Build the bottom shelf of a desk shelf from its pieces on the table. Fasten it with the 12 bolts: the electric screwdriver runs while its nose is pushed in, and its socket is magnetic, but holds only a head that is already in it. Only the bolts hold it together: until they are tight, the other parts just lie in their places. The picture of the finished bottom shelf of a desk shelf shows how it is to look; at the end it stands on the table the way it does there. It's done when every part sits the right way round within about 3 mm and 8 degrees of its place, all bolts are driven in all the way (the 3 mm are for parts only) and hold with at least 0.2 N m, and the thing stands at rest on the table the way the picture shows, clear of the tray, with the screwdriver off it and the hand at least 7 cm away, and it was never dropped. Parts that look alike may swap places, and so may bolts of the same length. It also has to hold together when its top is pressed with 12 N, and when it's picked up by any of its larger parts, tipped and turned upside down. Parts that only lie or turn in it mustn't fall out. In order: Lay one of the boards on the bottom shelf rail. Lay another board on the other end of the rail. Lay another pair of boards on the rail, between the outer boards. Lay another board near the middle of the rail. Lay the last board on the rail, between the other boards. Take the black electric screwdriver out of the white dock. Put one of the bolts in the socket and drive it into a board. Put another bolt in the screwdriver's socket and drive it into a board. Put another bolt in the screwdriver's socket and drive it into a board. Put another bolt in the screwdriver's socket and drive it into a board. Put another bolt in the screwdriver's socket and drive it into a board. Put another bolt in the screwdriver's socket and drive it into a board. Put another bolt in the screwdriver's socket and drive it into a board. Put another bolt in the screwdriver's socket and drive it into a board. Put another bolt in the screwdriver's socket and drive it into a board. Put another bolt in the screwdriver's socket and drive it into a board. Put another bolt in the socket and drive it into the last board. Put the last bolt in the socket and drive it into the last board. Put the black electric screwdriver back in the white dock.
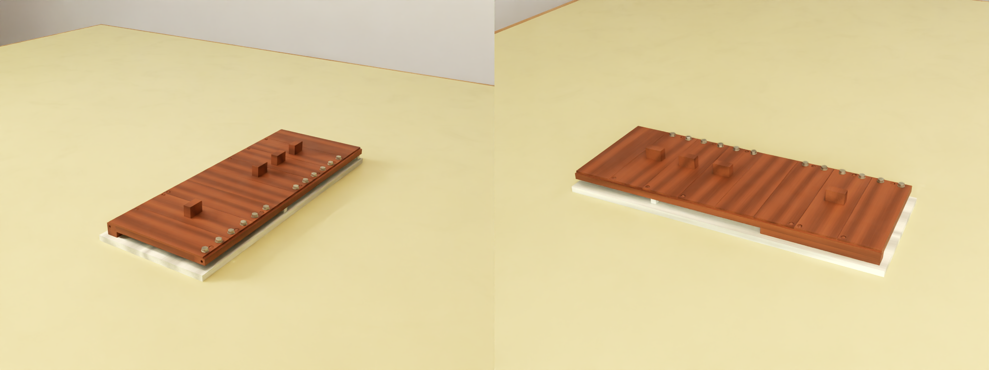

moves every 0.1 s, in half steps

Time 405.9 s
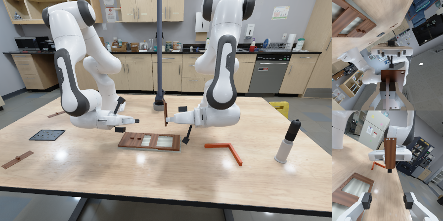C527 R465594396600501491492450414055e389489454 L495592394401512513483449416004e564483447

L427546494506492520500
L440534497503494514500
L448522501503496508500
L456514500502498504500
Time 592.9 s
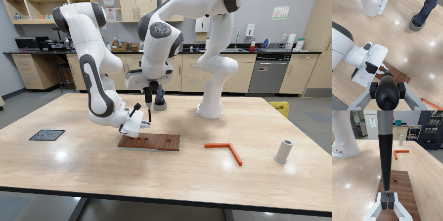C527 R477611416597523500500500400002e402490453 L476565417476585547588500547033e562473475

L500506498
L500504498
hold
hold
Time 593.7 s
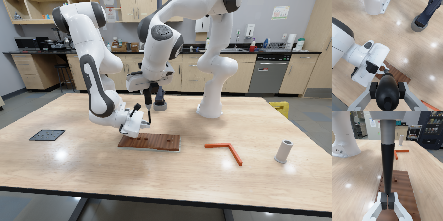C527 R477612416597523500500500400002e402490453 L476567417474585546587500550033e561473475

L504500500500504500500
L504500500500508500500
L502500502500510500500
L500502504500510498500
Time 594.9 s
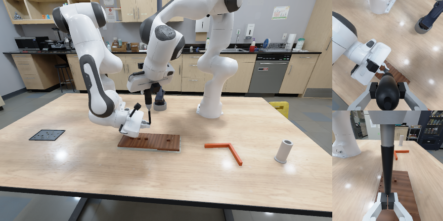C527 R477612416597523500500500400002e402490453 L476567417469585542581500559033e563473477

L500498498500468500500
L500498498500468500500
L498498498500468500500
L498498498500468500500
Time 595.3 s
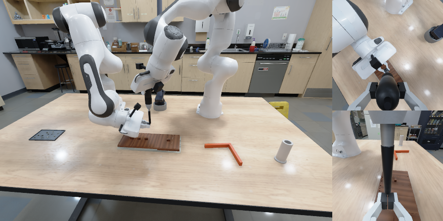C527 R477611416597523500500500400001e402490453 L475567417460585534564500577033e566472480

L498498498500468500500
L500498498500468500500
L500498498500468500500
L500498498500468500500
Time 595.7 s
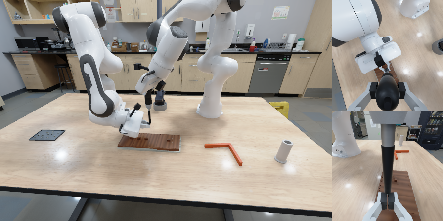C527 R477611416597523500500500400002e402490453 L475567416453585523544500590033e569471484

L500498498500468500500
L500500498500468500500
L498498498500468500500
L498498498500468500500
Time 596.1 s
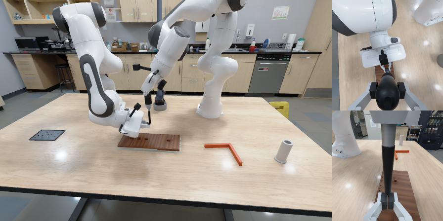C527 R477611416597523500500500400001e402490453 L475567416449585511521499598033e572471487

L500498498498468500500
L500498498498472500500
L500498498500490500500
L500498500500506500500
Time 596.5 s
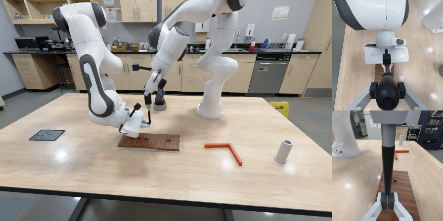C527 R477611416597523500500500400002e402490453 L475567415448585504507499600033e572471489

hold
L500498498
hold
L502500500
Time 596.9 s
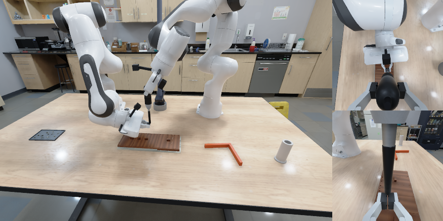C527 R477611416597523500500500400002e402490454 L475567415448585506509499600033e572471488

L502500502
L500500502498500500500
L498500502
hold
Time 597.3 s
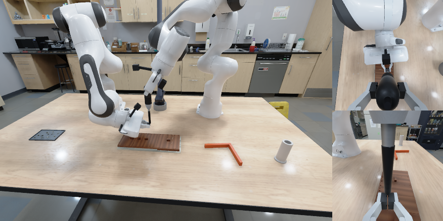C527 R477612416597523500500500400002e402490453 L475567416448585505509500600033e572471488

hold
hold
L500500500
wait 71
R502500500500500500514
R502500500500500500508
hold
hold
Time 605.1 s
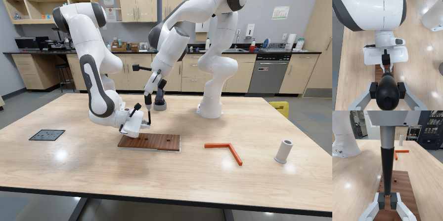C527 R477612416597523500500500400010e402490453 L475567416448585505509500600033e572471488

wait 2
R498500500
R492500501
R484502499
R474502500
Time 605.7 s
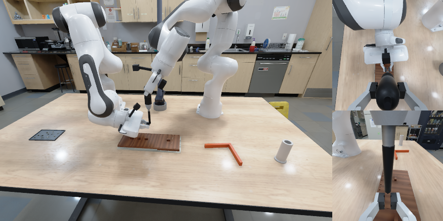C527 R475612416597523500500500400009e401490454 L475567416448585505509500600033e572471488

R468502501
R470502501
R474502500 L502500500
R466500501498498502500 L508502501500502500500
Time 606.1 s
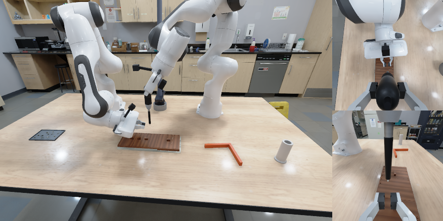C527 R469612416597523500500500400009e399489454 L475567416448585505509500600033e572471488

R450502502497498508500 L518504502500506500500
R434506504493494517500 L532506503500510500500
R420510509490490525500 L549512506500516500500
R406512506485484533500 L567518508500520502500
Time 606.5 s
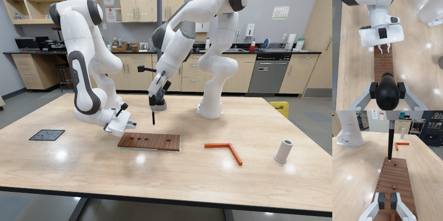C527 R456613417594534502504495400009e396485459 L482569416448585508517501599033e575471490

R396514505483480538500 L579524511502526502500e539502509
R391512498483478540500 L589524510502530500500
R391512494483478540500 L591524512502530498500
R392514485483476538500 L585522510500526500500
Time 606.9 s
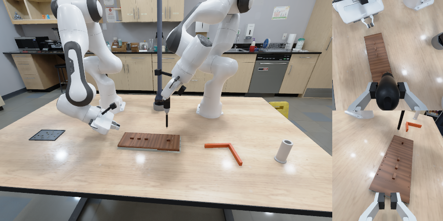C527 R433616417581558510521486403009e394481467 L500574419450584519536500593033e583471492

R394516481485476535500 L571522510500524500500
R394516481485476535500 L553522505502518498500
R394514485485474535500 L534524503502512498500
R393514490485472533500 L518528502
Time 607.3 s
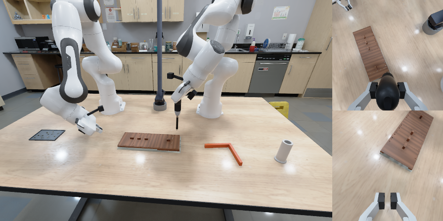C527 R411619414561577515542484411009e392480468 L511579420453584526549500587033e586472493

R393514493483472532500 L510528501500504500500
R392516500483474530500 L504522500
R392514506484474527500 L502516500
R391514512484472526500
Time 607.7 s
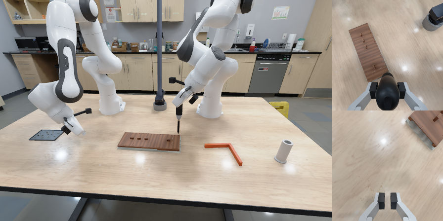C527 R388622414541590515562484423009e389479469 L513585420453584527550500586033e583471490

R389512516484472526500
R389512520484472526500
R392510522484472526500
R394510532484472524500
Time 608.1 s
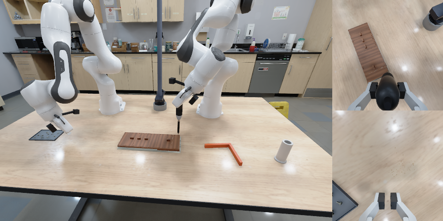C527 R365624418522597511579489440009e385479470 L513585421453584527550500586033e583471490

R399512537484472524500
R408512544484474524500
R420510545488476521500
R437512538491480517500
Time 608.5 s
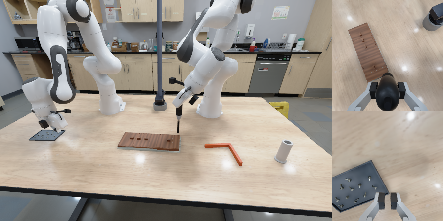C527 R346626426506600503591496458009e380480471 L513585420453584527550500586033e583471490

R454516528493486513500
R475518516495492508500
R490518505
R500512500
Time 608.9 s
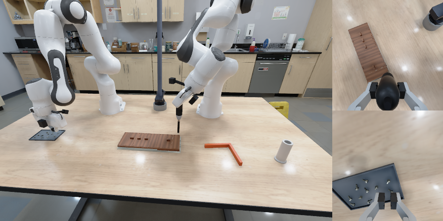C527 R339629430500600500594500465009e376482469 L513585421453584527550500586033e583471490

hold
hold
hold
hold
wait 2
